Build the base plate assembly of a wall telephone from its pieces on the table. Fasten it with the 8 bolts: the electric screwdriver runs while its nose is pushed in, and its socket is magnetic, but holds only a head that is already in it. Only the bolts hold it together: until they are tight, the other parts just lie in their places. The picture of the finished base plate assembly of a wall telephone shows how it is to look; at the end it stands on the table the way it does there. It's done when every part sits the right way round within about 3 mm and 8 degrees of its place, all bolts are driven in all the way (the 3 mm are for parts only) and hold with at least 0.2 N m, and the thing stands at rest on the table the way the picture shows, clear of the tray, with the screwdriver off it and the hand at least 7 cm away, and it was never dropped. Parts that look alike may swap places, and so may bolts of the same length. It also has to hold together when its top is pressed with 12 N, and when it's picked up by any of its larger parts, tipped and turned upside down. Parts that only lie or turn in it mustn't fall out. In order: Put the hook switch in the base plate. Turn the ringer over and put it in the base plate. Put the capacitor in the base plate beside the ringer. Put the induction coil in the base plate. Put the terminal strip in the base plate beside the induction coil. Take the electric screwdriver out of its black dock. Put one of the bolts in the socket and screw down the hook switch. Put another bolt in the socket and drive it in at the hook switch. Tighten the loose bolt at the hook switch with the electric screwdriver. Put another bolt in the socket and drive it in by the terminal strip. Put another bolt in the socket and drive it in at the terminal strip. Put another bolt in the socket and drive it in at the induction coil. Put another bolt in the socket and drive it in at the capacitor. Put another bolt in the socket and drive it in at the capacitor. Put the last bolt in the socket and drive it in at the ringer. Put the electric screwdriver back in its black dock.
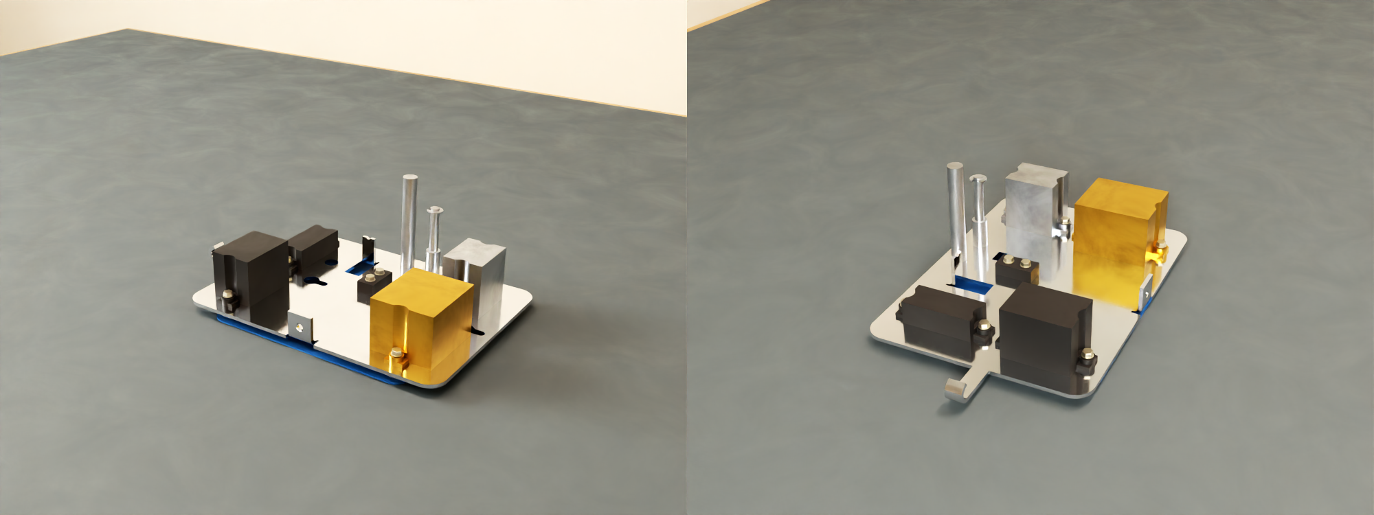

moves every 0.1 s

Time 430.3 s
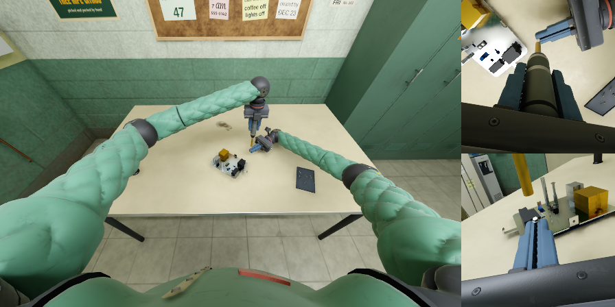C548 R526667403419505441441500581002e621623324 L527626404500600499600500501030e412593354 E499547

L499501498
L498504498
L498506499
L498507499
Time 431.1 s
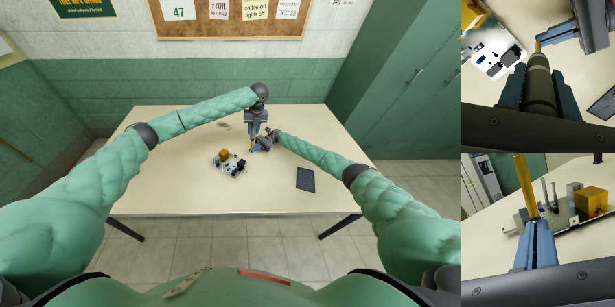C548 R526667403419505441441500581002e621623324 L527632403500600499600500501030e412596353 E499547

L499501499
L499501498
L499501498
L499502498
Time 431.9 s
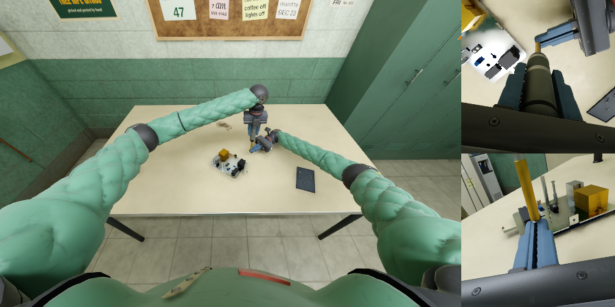C548 R526667403419505441441500581002e621623324 L527634404501600500600499501030e412597352 E499547

L499503498
hold
hold
L499502498
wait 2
L499501498
L498500498
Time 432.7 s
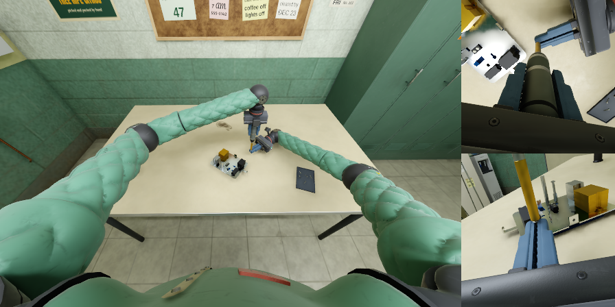C548 R526667403419506441441500581002e621623324 L527634404501600500600499501030e412597352 E499547

L498498498
hold
L498499498
hold
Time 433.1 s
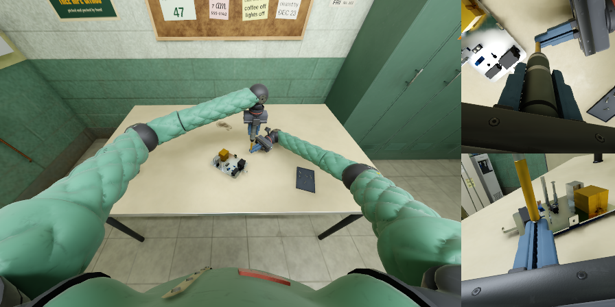C548 R526667403419506441441500581002e621623324 L527633404501600500600499501030e412597352 E499547

hold
hold
hold
hold
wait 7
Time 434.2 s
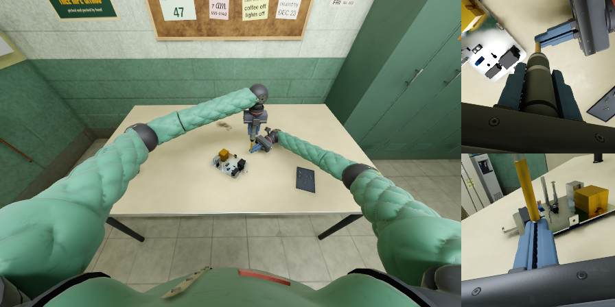C548 R526667403419505441441500581002e621623324 L527633404501600500600499501030e412597352 E499547

hold
hold
hold
hold
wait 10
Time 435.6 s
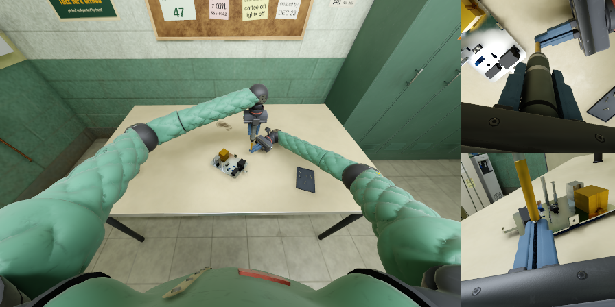C548 R526667403419505441441500581002e621623324 L527633404501600500600499501030e412597352 E499547

hold
hold
hold
hold
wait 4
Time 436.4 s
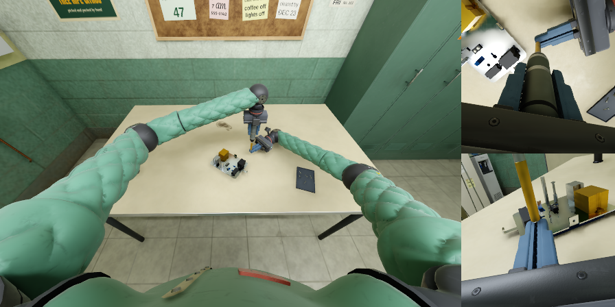C548 R526667403419505441441500581002e621623324 L527633404501600500600499501030e412597352 E499547

hold
hold
hold
hold
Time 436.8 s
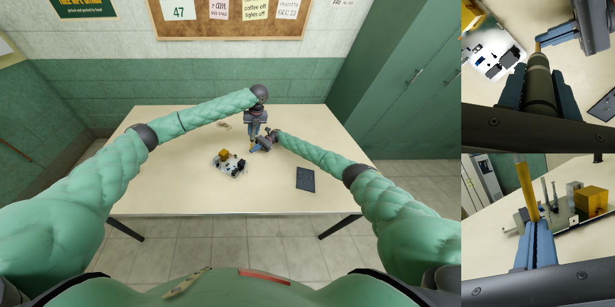C548 R526667403419505441441500581002e621623324 L526634403501600500600499501030e412597352 E499547

hold
hold
hold
hold
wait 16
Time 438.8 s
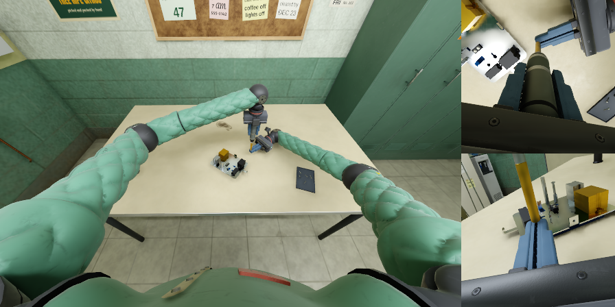C548 R526667403419505441441500581002e621623324 L526634403501600500600499501030e412597352 E499547

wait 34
L499498499
L499496498
L499492498
L499488498
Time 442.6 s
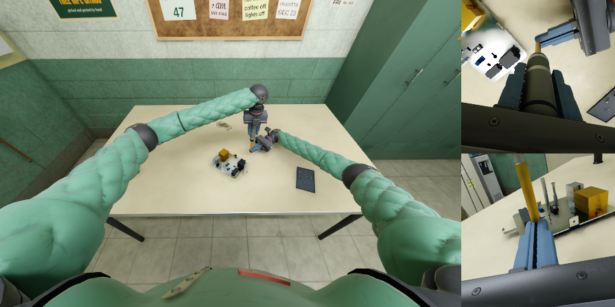C548 R526667403419505441441500581002e621623324 L526633403501600500600499501030e412597352 E499547

L499484499
L500483500
L500484500
L499487499e505493503
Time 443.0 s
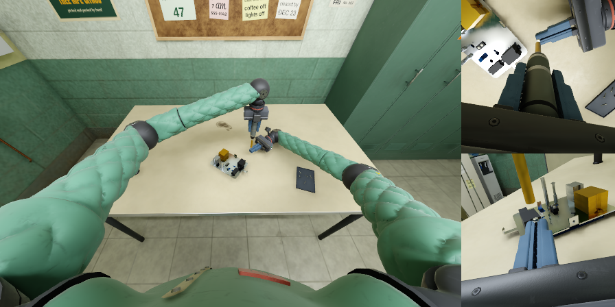C548 R526667403419505441441500581002e621623324 L527627404500600499600500501030e412594353 E499547

L499491499
hold
hold
hold
L499498498
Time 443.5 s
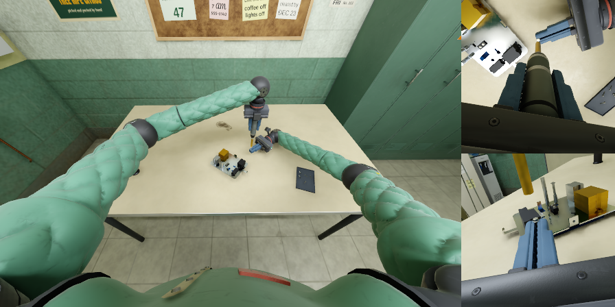C548 R526667403419505441441500581002e620623324 L527626404500600499600500501030e412593354 E499547

hold
hold
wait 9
R501498497503500500500
R503497495507500501500
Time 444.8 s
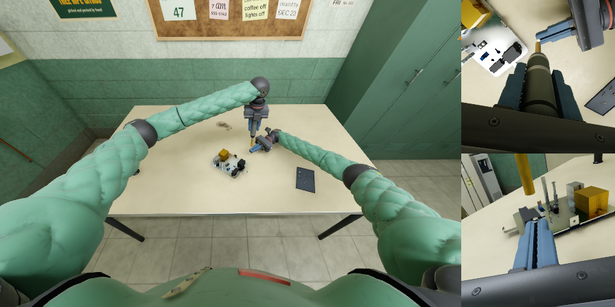C548 R527667402419506442441497581002e621623323 L527626403500600499600500501030e412593354 E499547

R509495491515498503500
R514493487523497505500e514494495
R519494485530495507500
R521496484533493507500
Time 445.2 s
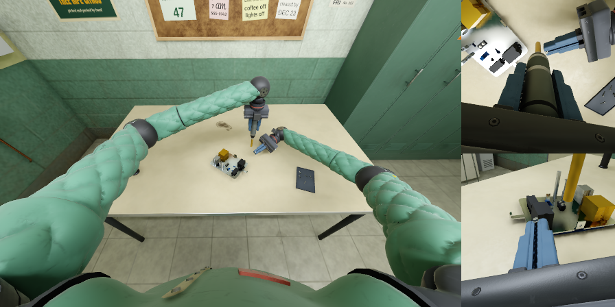C548 R533665397421521442439465571002e630620319 L526626403500600499600500501030e412593354 E499547

R522497484535492507500
R522498484534490507500e521493487
R524499483534488507500
R525500482533486507500
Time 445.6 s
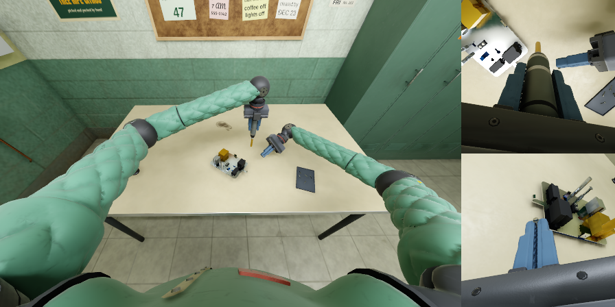C548 R542665392426539446436434540002e642616311 L526626404500600499600500501030e412593354 E499547

R526500482533485506500
R526500481533483505500e520490484
R525500481532481505500
R523501482531480505500
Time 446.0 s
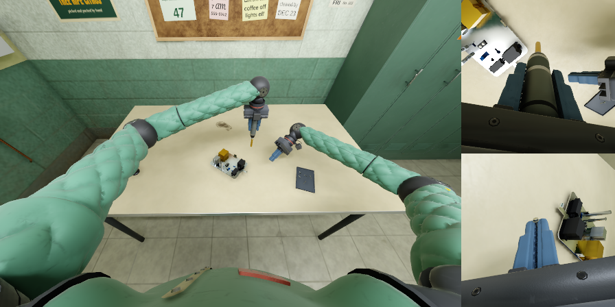C548 R554666383435560453440422482002e652612302 L526626404500600499600500501030e412593354 E499547

R523502482529479504500
R524502482528477503500
R524501482527476502500
R524501481527474501500e517487485
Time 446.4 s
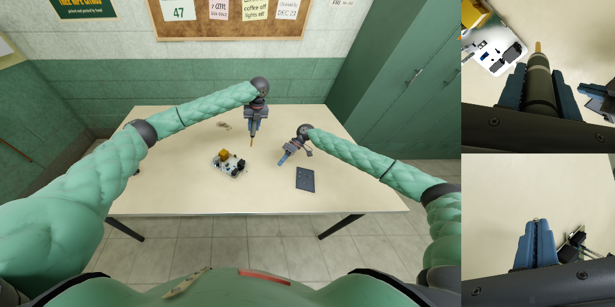C548 R564667376447575462458437435002e661608293 L526626404500600499600500501030e411593354 E499547

R524499482526473501500
R525498483525472500500
R525500482522472499500
R526503481522471498500
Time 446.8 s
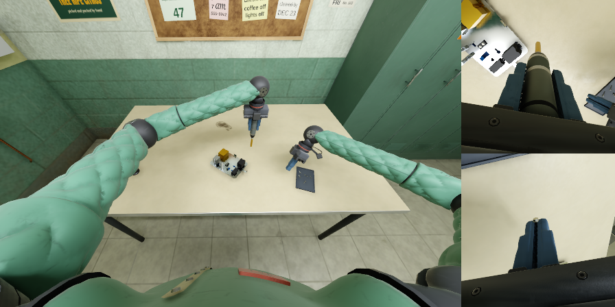C548 R573667369459586470487462408002e669601285 L526626404500600499600500501030e411593354 E499547

R525504481521469497500
R524503482519469496500
R524502483517468495500
R525503483516468494500
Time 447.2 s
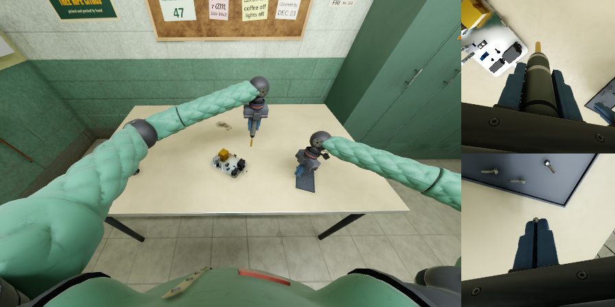C548 R586670361477596483535492407002e676594276 L526626404500600499600500501030e411593354 E499547

R525504484515468493500e510484486
R525504483514467492500
R523506485512469492500
R520510486509472492500
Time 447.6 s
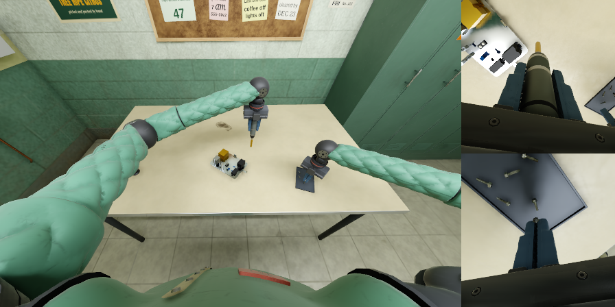C548 R595673356491599494570502428002e681587268 L526626404500600499600500501030e411593354 E499547

R514511491506480494500
R508512494504488496500
R503512497502495498500
R500511499501498499500
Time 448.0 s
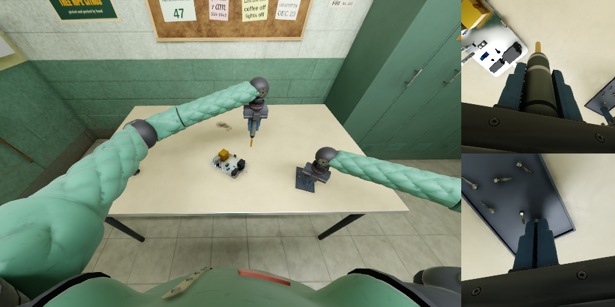C548 R600679353498600499583501444002e682586265 L526626404500600499600500501030e411593354 E499547

R499507499
R499503499
R499500499
R499499499
hold
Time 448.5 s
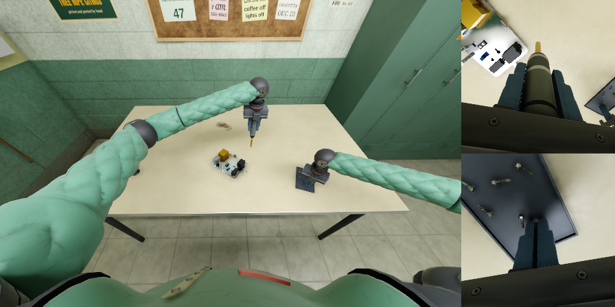C548 R600681353498600499583501444002e681587266 L526626404500600499600500501030e411593354 E499547

hold
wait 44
R499498499500500500508
hold
hold
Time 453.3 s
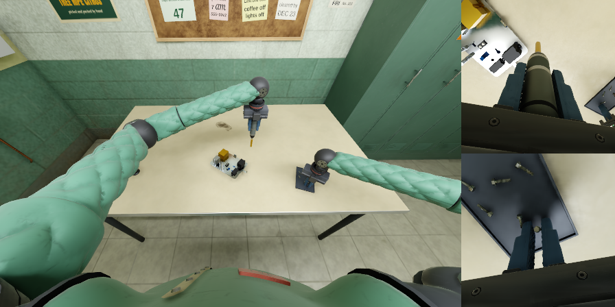C548 R599681353498600499583501444010e681587266 L526626404500600499600500501030e411593354 E499547

hold
hold
hold
R499496499
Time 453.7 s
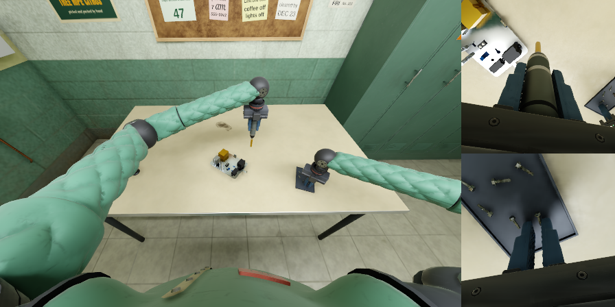C548 R599681353498600499583501444010e681587266 L526626404500600499600500501030e411593354 E499547

R499492498
R499488498
R499485498
R499485499500500500497
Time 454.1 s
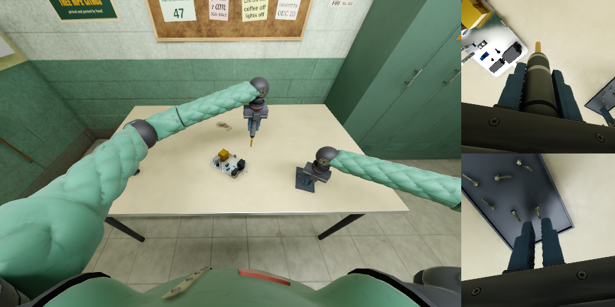C548 R599677353498600499583501444010e682586265 L526626404500600499600500501030e411593354 E499547

R499488500
R500492500
hold
R499498498500500500505
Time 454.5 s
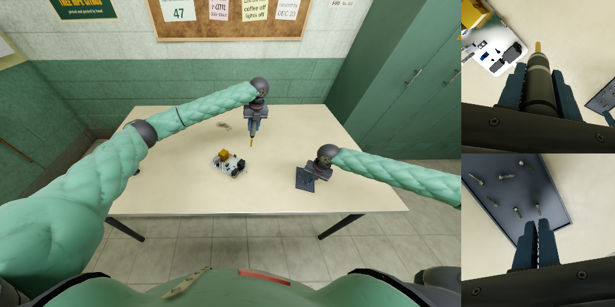C548 R600674353498600499583501444004e683585265 L526626404500600499600500501030e411593354 E499547

hold
hold
hold
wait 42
R500500500
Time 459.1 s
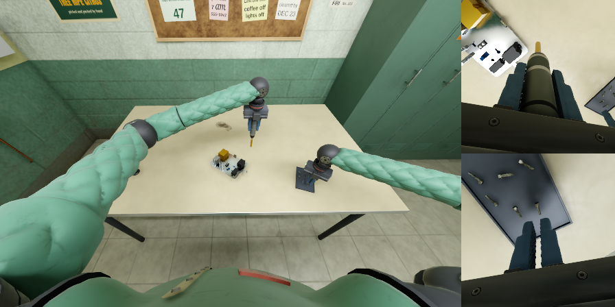C548 R599674353498600499583501444008e683585265 L526626404500600499600500501030e411593354 E499547

R501501500500499500500
R501505500500498500500
R502509500500498500500
R502510500500498500500
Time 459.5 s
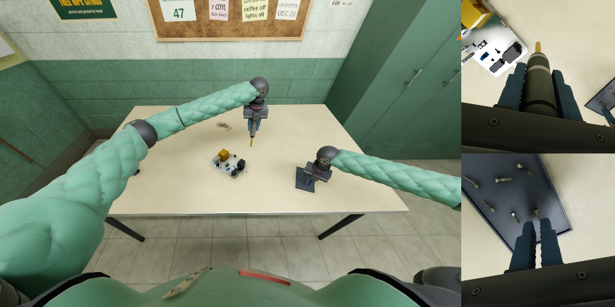C548 R600677353498600499584501446008e682586265 L526626404500600499600500501030e411593354 E499547

R502508499501498500500
R500506499
R499505499
R498504499
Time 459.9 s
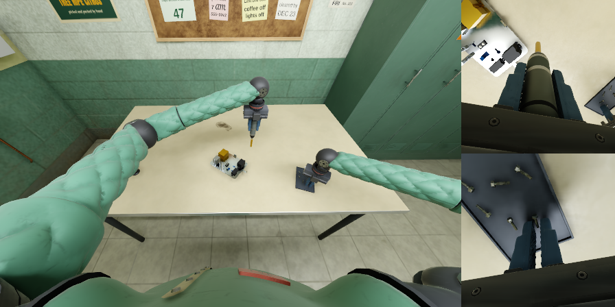C548 R601681353498600500585501448008e682587265 L526626404500600499600500501030e411593354 E499547

hold
R499500499
R499499499500500500497
hold
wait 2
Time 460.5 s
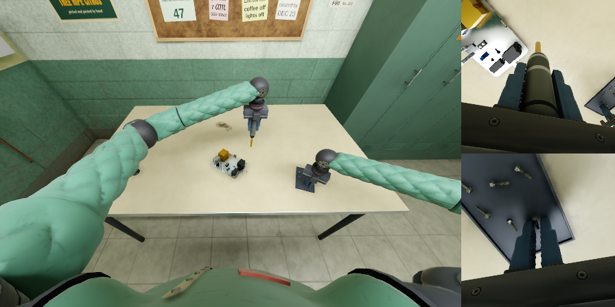C548 R601682353498600499585502448008e682587265 L526626404500600499600500501030e411593354 E499547

hold
hold
hold
hold
hold
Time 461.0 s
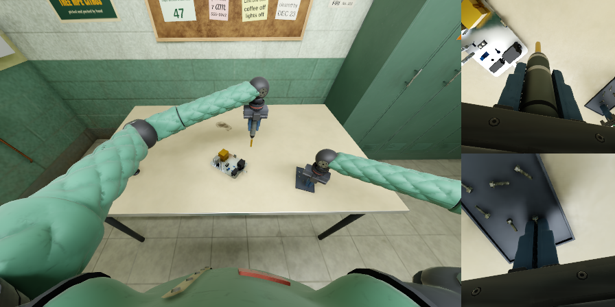C548 R601682353498600499585502448002e682587265 L526626404500600499600500501030e411593354 E499547

R499498499500500499496
hold
R499499499500500500500
R499499499500500500509
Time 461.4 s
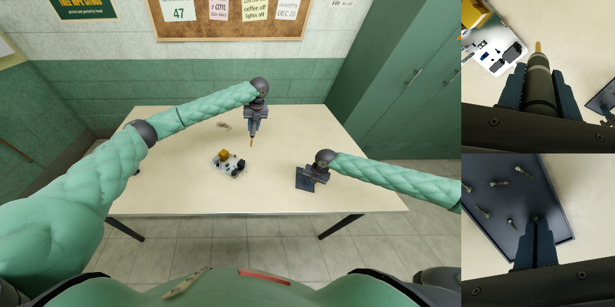C548 R601682353499600499585501448002e682587265 L526626404500600499600500501030e411593354 E499547

hold
hold
hold
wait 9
R499497499 L499496499
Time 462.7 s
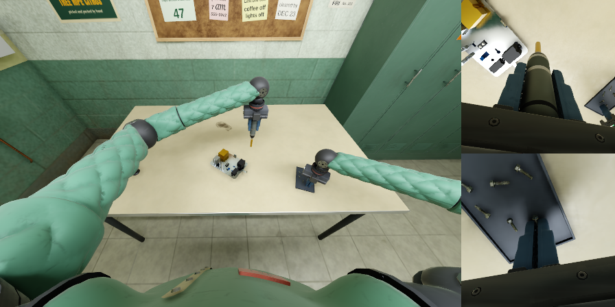C548 R601682353498600499585501448003e682587265 L526626404500600499600500501030e411593354 E499547

R499495500500501500500 L499495500
R498490501499504501500
R495486502498508503500 L499496499
R489483506495516505500 L499497498
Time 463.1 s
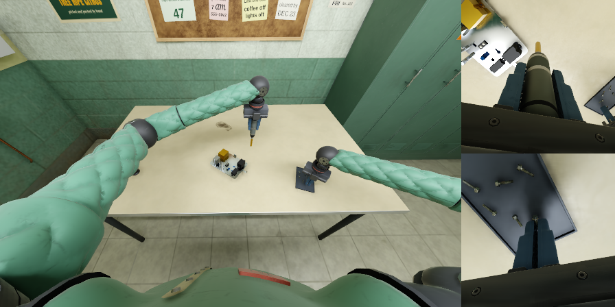C548 R599678354495600497580502440003e682587265 L526625405500600499600500501030e411593355 E499547

R483484510492524507500 L500498498
R477485514489530508500
R475487515487533508500e487516524
R474489515486533507500 L499498499
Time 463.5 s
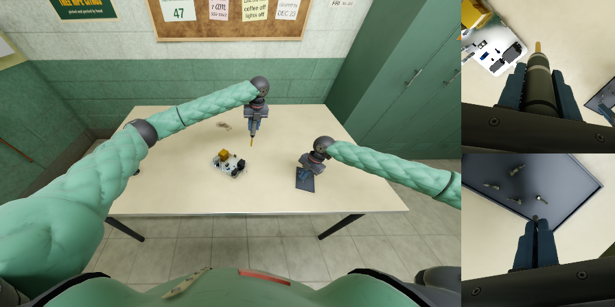C548 R591673359483598487552498415003e679591272 L526626404500600499600500501030e412593355 E499547

R474490515484533506500
R473491515483533505500
R474493514482531504500
R473494514480531503500
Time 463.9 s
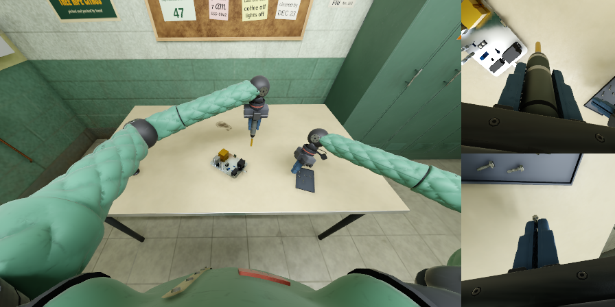C548 R580670366466591476508477403003e673597280 L526625404500600499600500501030e412593354 E499547

R473495515479529502500
R472495515478528501500e479518526
R473495515478528500500
R473495515476527499500
